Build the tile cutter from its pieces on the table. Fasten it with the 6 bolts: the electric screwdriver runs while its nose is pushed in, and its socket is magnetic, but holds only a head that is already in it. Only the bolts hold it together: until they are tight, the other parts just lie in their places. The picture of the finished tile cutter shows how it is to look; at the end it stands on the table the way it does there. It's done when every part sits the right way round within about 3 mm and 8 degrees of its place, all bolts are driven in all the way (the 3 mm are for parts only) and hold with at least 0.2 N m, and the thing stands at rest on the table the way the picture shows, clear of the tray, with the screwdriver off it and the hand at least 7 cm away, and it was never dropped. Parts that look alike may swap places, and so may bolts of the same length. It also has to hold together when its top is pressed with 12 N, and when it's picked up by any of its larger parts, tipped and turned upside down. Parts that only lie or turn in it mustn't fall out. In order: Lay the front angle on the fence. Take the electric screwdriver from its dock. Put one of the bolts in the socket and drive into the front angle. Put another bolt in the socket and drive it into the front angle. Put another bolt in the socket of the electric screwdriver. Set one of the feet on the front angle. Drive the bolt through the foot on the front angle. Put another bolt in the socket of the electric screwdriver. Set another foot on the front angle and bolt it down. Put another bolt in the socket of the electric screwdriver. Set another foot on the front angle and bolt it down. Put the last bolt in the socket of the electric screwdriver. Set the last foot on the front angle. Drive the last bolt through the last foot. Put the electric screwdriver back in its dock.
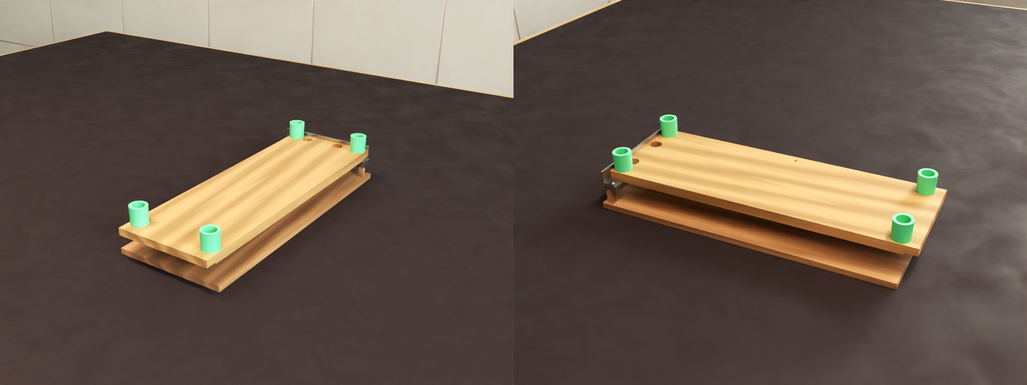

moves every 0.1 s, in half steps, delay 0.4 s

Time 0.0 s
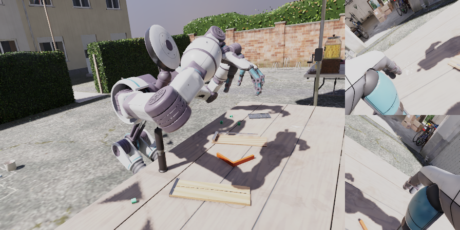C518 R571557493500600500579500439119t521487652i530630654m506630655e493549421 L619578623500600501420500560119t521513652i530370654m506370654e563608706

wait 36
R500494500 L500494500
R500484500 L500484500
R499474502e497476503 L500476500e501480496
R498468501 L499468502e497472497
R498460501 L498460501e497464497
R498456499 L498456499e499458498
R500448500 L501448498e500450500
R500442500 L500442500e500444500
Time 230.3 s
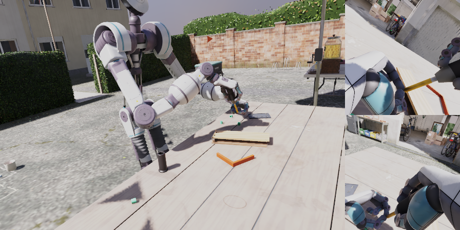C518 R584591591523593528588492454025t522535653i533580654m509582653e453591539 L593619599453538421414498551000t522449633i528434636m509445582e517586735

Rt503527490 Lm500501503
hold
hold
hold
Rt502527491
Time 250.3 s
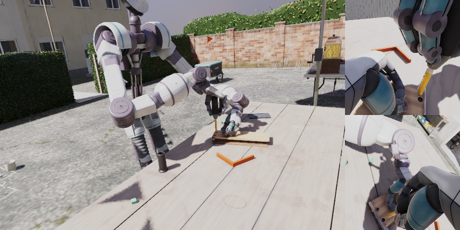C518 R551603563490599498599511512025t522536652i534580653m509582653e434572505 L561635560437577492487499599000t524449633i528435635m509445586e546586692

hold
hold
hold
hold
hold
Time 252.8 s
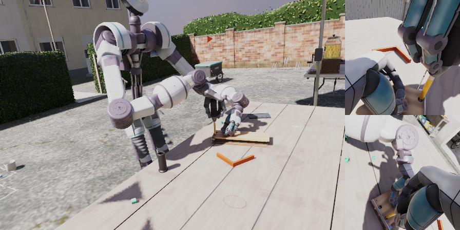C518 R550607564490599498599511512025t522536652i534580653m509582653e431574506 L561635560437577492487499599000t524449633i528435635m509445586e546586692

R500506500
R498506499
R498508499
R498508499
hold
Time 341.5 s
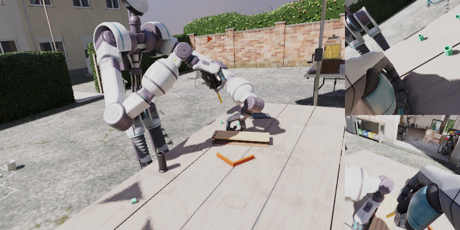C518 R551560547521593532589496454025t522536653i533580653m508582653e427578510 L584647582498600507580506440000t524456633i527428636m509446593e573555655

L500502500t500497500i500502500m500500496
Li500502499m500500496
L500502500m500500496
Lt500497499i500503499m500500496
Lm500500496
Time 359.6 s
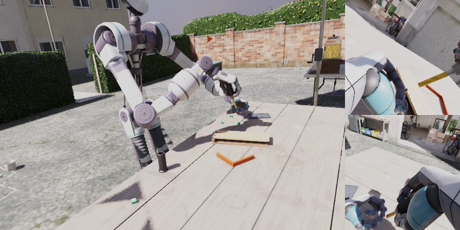C518 R581583587520593531589496454025t522536653i533580653m508582653e455589536 L593619598453538420414499550000t525450632i528433634m509445583e540563746

hold
Lt500497498
hold
hold
hold
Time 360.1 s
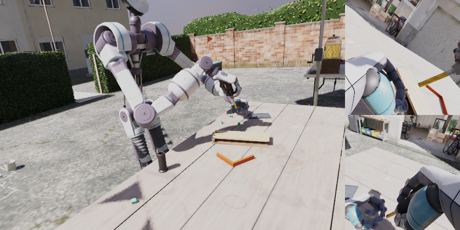C518 R581583587520593531589496454025t522536653i533580653m508582653e455589536 L593619598453538420414499550000t525450632i528434635m509445583e540563746

Rt501526491
hold
R499498502
R500504506499500498500
R503512511497502497500
R505516514
R505516514497502497500
R506514510
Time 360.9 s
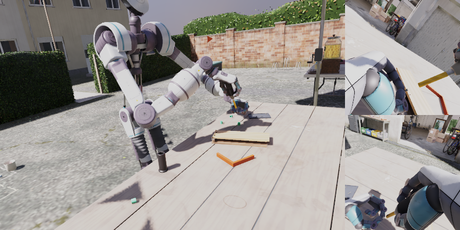C518 R581583587520593531589496454025t522536653i533580653m508582653e455589536 L593619598453538420414499550000t524450632i528434635m509445583e540563746

R503512505
R501504502 L500498500
Re501494496
hold
hold
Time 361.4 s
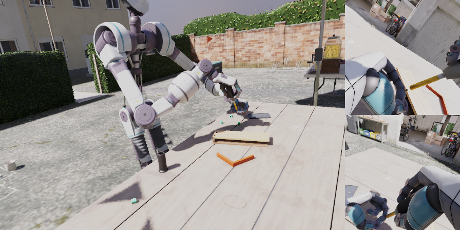C518 R583587591523593528588493453025t522536653i533580653m508582653e454591539 L593619598453538420414499550000t524450632i528434635m509445583e540563746

hold
hold
R501498498
hold
R502502501
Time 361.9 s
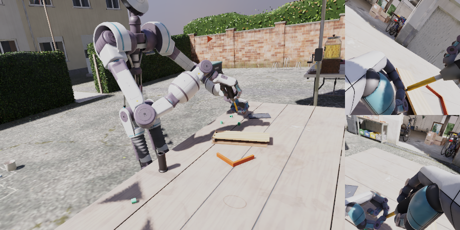C518 R583588591523593529588492453025t522536653i533580653m508582653e454590539 L593619598453538420414499550000t524450632i528434635m509445583e540563746

R501504502
R501506502
R502506501t502526491
R504506501
R503506503
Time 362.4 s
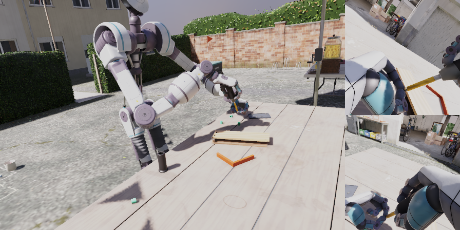C518 R583588591523593529588492453025t522536653i533580653m508582653e454590539 L593619598453538420414499550000t524450632i528434635m509445583e540563746

R503508505 Lt502497499
R503510505
hold
R501506502
hold
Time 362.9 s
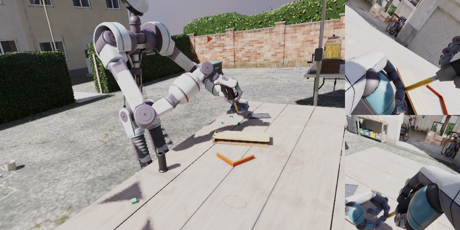C518 R584590591523593528588493453024t522536653i533580653m508582653e454591540 L593619598453538420414499550000t523450632i528434635m509445583e539563746

Li501503498
R499504502 Lt504496498i501505497m500500499
R498504501 Lt502497499m500500498
Lm500500497
R501504498 Lm500499497
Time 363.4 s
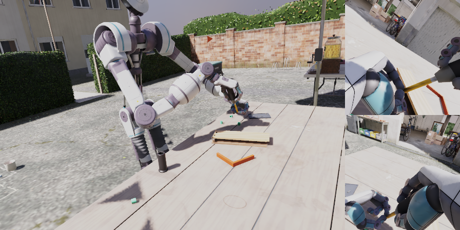C518 R584591592523593528588493454024t521536653i533580653m508582653e454591540 L593619598453538420414498550000t523449632i527432636m509445583e539563746

hold
R501502498
R498494499 Lm500500499
R494490498 L498496499
R496492499 Lt502497498
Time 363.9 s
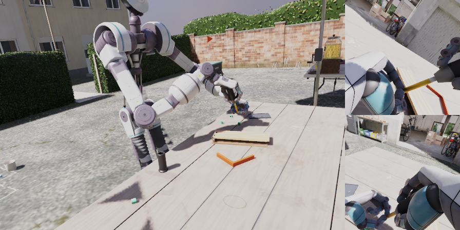C518 R584591591523593529588493454024t522536653i533580653m508582653e453591540 L593619598453538420414498550000t522448632i527433636m509444580e539563746

Lt502496498
hold
hold
hold
Lt501497499i501503499
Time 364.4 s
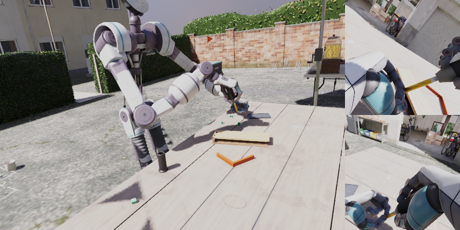C518 R584590591523593529588493453025t522536653i533580653m508582653e453591540 L593619598453538420414499550000t523449632i528434635m509444579e540563746

Lt501498499
Li500502499m500500501
L500500500t500499499i500501499m500501502
L500502500m500501503
L502504501m500501503
L502508501i500501500m500500503
L503510503m500500503
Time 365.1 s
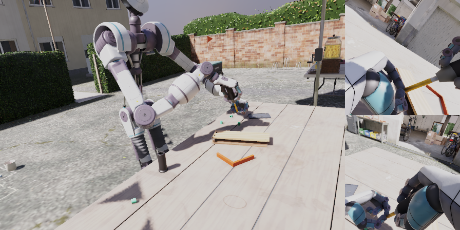C518 R584590591523593529588493453025t522536653i533580653m508582653e453591540 L593619598453538420414499550000t524449633i528434635m509444579e540563746

L503514505
R498494499 L505514505t500499499m500500502
L505514505
L505512504t501500500i500501499m500500501
L503512503
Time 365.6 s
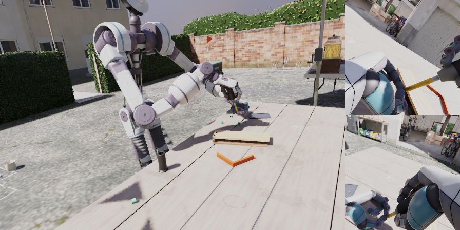C518 R584590591523593528588493453025t522536653i533580653m508582653e453591540 L593620598453538420414499550000t524449633i528434635m509445583e539564745

L498496499m500500501
hold
hold
hold
hold
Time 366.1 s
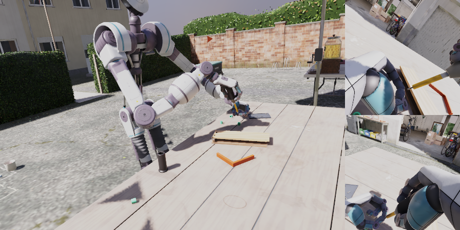C518 R583590591523593529588492453025t522536653i533580653m508582653e453591540 L594624599453538420414499550000t524449632i528434635m509445585e537567744

R500496500
L500500500
hold
hold
hold
hold
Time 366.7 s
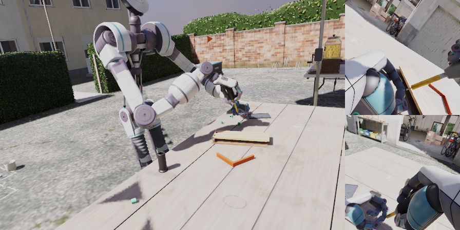C518 R584590591523593529588492453025t522536653i533580653m508582653e453591540 L594623599453538420414499550000t524449632i528434635m509445586e538566744

hold
hold
hold
hold
hold
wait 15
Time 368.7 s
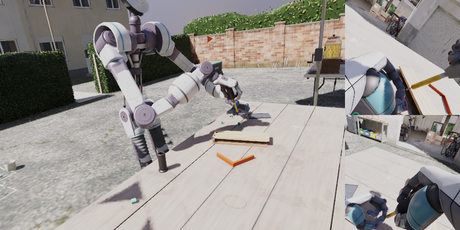C518 R584590591523593529588492453025t522536653i533580653m508582653e453591540 L594623599453538420414499550000t524449632i528434635m509445586e538566744

hold
hold
hold
hold
hold
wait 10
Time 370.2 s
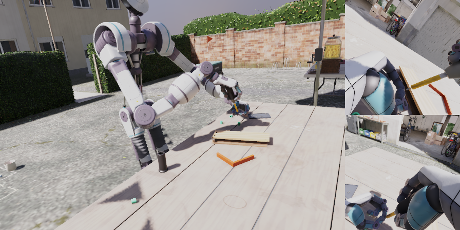C518 R584590591523593529588492453025t522536653i533580653m508582653e453591540 L594623599453538420414499550000t524449632i528434635m509445586e538566744

hold
Rt503527491
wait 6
Rt502527491
hold
hold
hold
hold
hold
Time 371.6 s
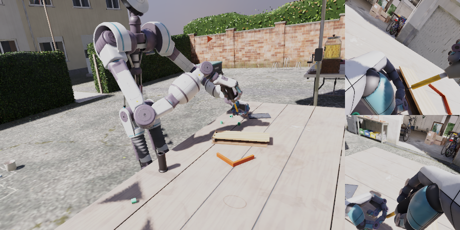C518 R584590591523593529588492453025t522536653i533580653m508582653e453591540 L594623599453538420414499550000t524449632i528434635m509445586e538566744

hold
hold
hold
hold
hold
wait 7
